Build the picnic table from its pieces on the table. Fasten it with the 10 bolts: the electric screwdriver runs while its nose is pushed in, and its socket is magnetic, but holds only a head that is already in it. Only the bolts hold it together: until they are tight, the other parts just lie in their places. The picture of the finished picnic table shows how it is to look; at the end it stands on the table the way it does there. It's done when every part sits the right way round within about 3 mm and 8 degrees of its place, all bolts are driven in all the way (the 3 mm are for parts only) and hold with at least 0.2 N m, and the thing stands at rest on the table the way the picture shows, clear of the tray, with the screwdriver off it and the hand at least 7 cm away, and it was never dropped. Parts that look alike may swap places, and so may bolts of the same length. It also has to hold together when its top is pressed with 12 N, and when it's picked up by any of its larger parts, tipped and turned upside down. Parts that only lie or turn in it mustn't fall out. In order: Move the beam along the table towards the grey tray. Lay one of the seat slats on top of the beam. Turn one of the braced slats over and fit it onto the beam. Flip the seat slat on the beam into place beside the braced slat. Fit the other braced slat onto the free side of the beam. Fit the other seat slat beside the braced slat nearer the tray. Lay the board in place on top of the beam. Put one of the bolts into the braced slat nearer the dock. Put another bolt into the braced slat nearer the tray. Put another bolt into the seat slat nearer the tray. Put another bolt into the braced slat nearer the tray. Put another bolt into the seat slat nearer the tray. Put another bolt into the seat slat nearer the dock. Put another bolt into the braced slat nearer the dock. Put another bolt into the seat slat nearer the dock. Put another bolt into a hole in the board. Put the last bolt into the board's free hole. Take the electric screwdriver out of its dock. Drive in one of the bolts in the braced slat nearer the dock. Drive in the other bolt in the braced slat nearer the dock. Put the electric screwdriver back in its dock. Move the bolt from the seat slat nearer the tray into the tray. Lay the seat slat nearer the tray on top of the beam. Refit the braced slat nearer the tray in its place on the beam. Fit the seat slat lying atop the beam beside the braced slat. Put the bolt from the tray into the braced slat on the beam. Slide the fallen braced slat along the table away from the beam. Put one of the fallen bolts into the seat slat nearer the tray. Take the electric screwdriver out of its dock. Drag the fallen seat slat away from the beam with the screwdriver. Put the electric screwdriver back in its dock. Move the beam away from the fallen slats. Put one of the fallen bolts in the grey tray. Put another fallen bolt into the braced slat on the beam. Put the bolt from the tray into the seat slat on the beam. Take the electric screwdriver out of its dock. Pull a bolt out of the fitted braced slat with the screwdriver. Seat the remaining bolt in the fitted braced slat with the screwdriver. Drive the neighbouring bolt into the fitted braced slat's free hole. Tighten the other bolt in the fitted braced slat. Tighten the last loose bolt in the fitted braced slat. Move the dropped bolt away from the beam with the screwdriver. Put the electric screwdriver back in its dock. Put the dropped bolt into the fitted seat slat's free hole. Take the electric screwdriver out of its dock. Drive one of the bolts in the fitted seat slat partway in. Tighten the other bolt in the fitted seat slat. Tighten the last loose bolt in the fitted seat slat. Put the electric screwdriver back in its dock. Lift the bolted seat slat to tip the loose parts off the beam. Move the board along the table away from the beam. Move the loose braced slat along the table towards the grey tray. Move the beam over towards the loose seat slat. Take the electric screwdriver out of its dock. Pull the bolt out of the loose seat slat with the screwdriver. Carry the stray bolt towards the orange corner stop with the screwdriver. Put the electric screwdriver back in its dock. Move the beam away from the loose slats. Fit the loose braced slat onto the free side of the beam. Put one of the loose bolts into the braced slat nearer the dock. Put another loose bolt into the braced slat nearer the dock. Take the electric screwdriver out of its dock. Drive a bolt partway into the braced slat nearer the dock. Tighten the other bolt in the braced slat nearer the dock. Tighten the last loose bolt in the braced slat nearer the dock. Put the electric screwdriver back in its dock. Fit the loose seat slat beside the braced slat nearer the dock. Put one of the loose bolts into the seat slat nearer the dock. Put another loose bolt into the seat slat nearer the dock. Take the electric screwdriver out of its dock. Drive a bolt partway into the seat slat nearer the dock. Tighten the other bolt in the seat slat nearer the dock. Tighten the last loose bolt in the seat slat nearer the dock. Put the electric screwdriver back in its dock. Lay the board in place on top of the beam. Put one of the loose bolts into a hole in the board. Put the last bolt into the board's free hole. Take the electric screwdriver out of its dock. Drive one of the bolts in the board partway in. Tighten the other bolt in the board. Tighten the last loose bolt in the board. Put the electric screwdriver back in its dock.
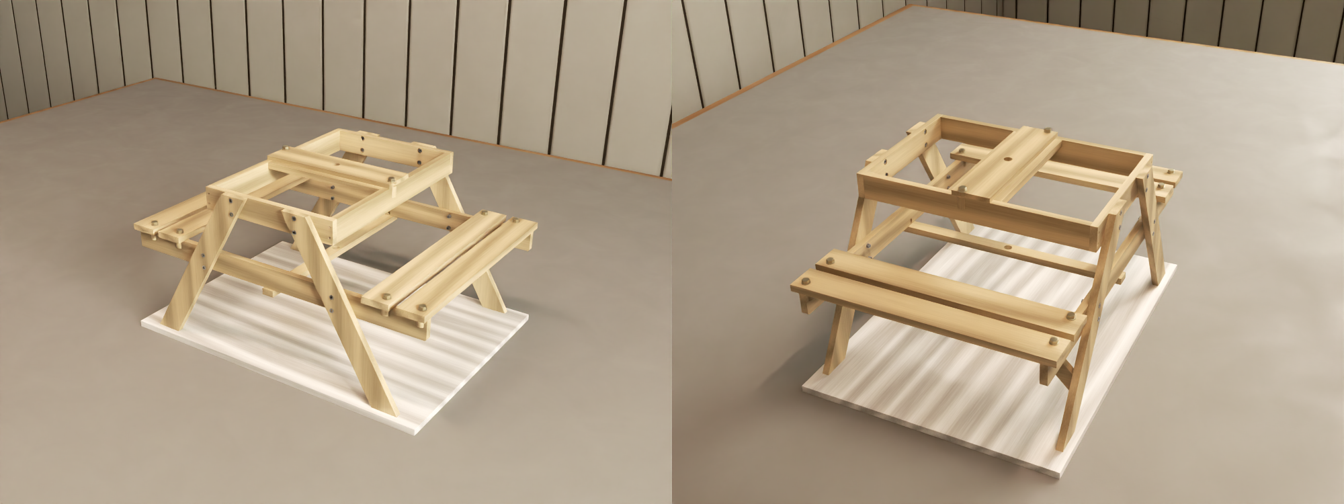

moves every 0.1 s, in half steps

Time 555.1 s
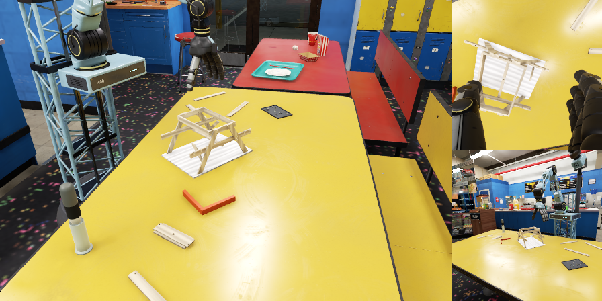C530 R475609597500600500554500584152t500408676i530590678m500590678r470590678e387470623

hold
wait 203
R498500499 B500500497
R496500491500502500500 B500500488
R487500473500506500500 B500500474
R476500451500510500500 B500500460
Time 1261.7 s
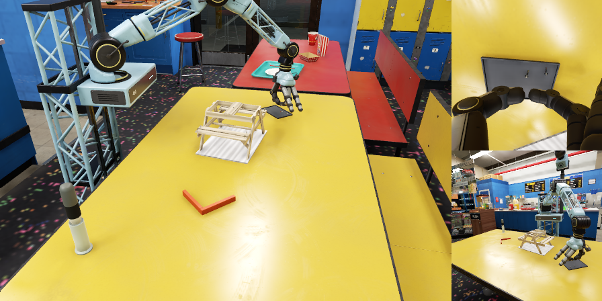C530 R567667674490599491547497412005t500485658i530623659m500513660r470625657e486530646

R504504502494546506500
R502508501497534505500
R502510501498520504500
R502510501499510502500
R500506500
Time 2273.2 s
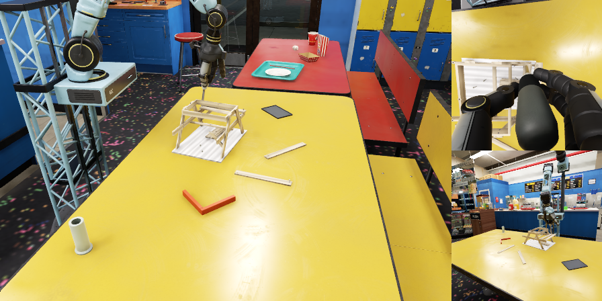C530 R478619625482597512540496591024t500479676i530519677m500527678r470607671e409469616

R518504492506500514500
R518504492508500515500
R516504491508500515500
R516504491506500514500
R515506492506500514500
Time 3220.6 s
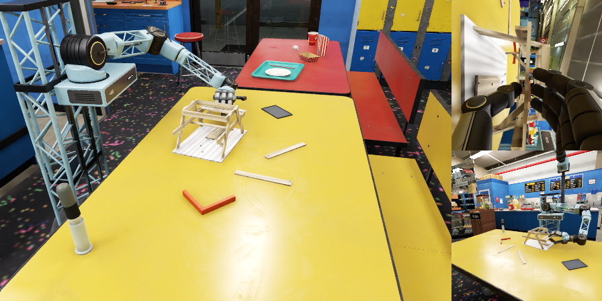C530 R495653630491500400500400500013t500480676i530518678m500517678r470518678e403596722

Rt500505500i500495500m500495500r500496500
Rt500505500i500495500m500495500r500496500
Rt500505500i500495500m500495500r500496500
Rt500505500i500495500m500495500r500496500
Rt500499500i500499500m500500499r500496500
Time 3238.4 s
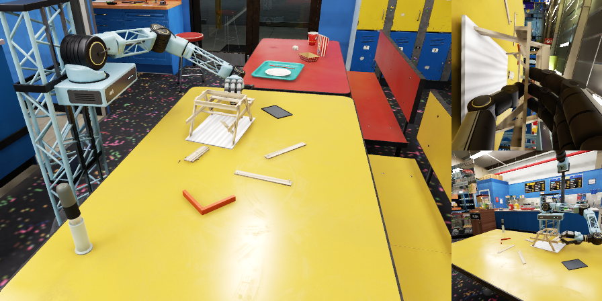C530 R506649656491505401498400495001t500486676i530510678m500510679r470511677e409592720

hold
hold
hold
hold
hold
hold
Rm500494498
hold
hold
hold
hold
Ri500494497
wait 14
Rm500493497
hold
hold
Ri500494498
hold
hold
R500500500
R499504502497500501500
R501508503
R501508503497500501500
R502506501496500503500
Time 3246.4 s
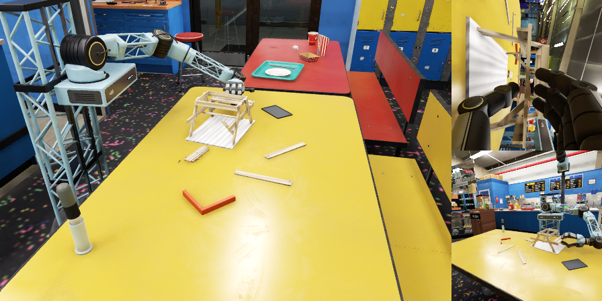C530 R507653660491500400500400500025t500475676i530523678m500523678r470522678e412599718

R503494538
R503484538
R502470535
R503456529
R502450522500500500500
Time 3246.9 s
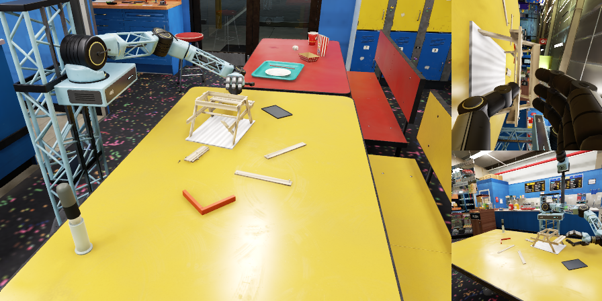C530 R508647670491500400500400500025t500475676i530523678m500523678r470522678e412596718

R501454514
R500466509
R501482503
R502492501
hold
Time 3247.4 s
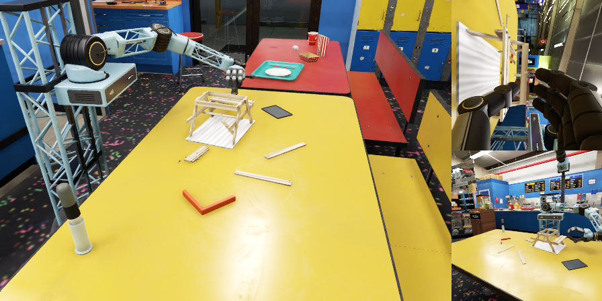C530 R508639673491500400500400500025t500475676i530523678m500523678r470522678e411592719

hold
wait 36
Ri500501500r500501500
Rt500490504i500514504m500509503r500514504
Rt500468507i500547505m500531506r500547505
Rt500446504i500577493m500548504r500577493
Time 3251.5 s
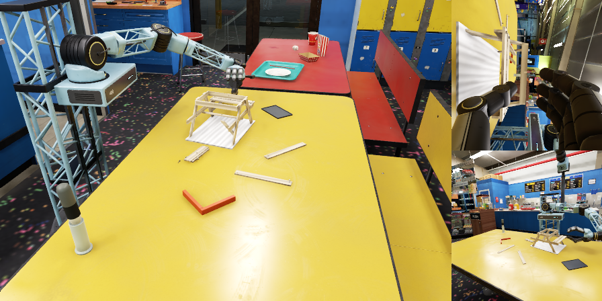C530 R508639673491500400500400500044t500466679i530539683m500533681r470539683e411592719

Rt500442497i500582477m500556497r500582477
Rt500461494i500557475m500540494r500557475
Rt500479495i500529482r500529482
Rt500489496i500512491r500512491
hold
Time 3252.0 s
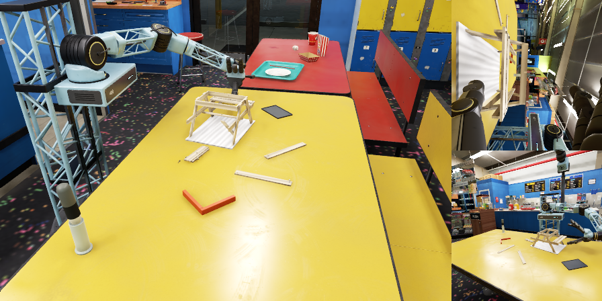C530 R508639673491500400500400500152t500410677i530623659m500589678r470622659e411592719

Rt500497499
Rt500499499
hold
hold
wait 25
Rt500501500m500499500
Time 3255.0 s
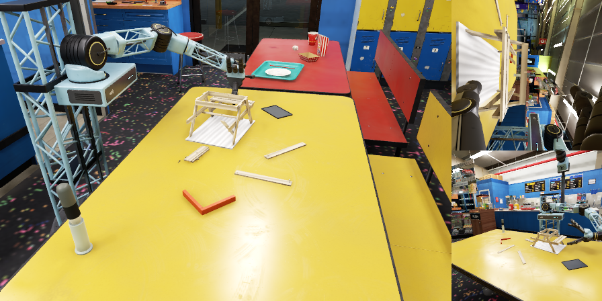C530 R508639673491500400500400500152t500408676i530625657m500590678r470625657e411592719

R498494495503502499500t500505500m500496500
R497486489504504497500t500508500m500493500
R494470481507506495500t500510500m500491500
R493456471512510495500t500510500m500490500
R487442461515516492500t500510500m500490500
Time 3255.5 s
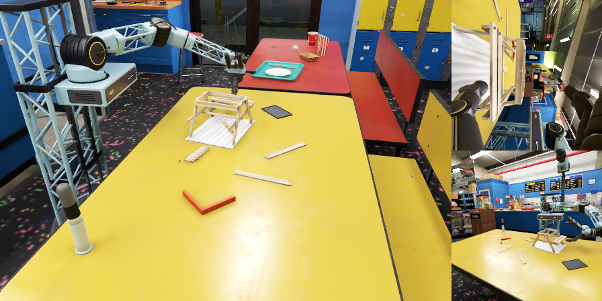C530 R507632668485507401496400494134t500420676i530625657m500577679r470625657e411585720

R483434455519518490500t500508500m500489500
R483434450520522488500t500506500m500490500
R484440446521524486500t500506499m500489499
R484452437525528484500t500506499m500489499
R480458431525530479500t500507500m500489500
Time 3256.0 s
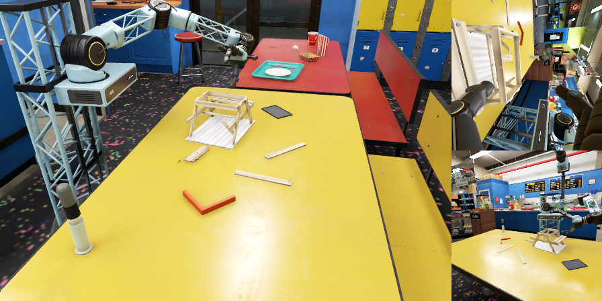C530 R502617653467530411479405476108t500430676i530625657m500561678r470625657e414562716

R479468425526534477500t500508500m500489500
R478480422525538475500t500509500m500489500
R479488421524538472500t500509500m500489498
R476492421524538472500t500509500m500489492
R474494421521540470500t500509500m500489488
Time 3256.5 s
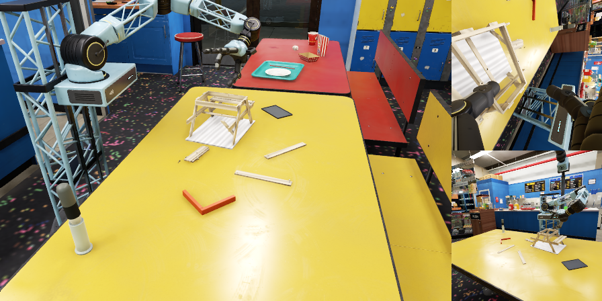C530 R495614632451558435447421469078t500441676i530625657m500543673r470625657e421543707

R475498419518542471500t500509500m500489485e525450461
R477502420517542473500t500509499m500490489
R477504424515542472500t500510495m500490494
R474508425512542470500t500511490m500490498
R473512427511542472500t500511486m500489500
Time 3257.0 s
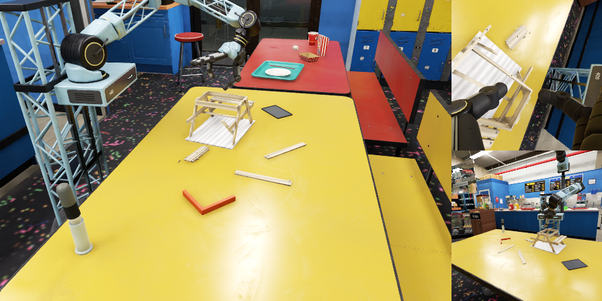C530 R489615614449577462421440485050t500455672i530625657m500528660r470625657e428531696

R475514428508542472500t500510486m500489500
R475518428508544472500t500510490m500489500e523478465
R474520429506544472500t500508496m500495500
R476522430503546472500t500507499m500495500
R476526430503546474500t500506501m500496500
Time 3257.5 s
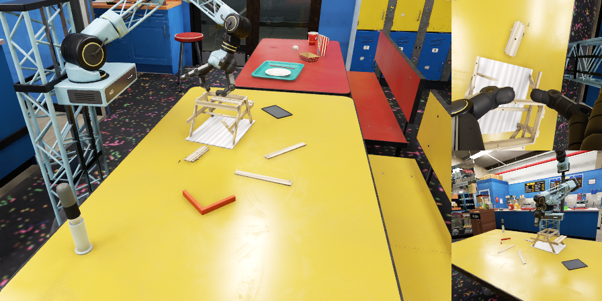C530 R482622593462592489409465523022t500470657i530625657m500515660r470625657e435524685

R476530430502546476500t500506501m500497500
R477534433501546478500t500508500
R476538435501546478500t500510500e534502462
R477544438498544478500m500499500
R477548442499542481500t500504497i500498502m500492496r500497502
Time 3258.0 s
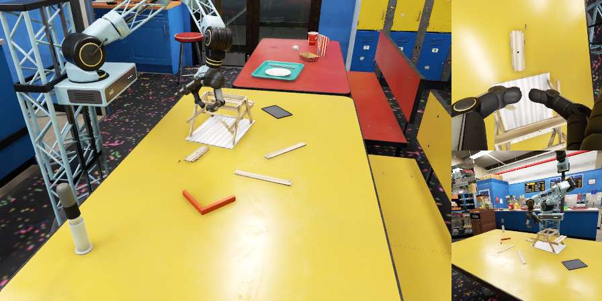C530 R476633576480598502422483560009t500481658i530625657m500513660r470625657e444524674

R479556450498538483500t500508495i500495504m500484491r500494505
R482562454498534487500t500510493i500491508m500481488r500493506e538528468
R486568458497532489500t500508496m500489494r500492506
R489572462497530489500t500501503i500505496m500510506r500505496
R489566465497528489500e535534469
